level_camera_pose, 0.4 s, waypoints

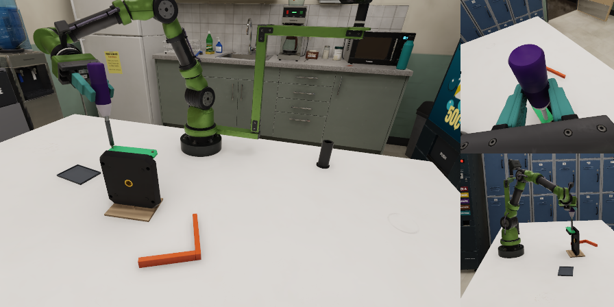R -308 158 599, 72 47 -52, -58 -1 -81, 35. Camera 468, 1 47 89, 100 -3 0
R423539400572547448442499419035

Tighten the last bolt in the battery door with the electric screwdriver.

R423540400572547448442499419025
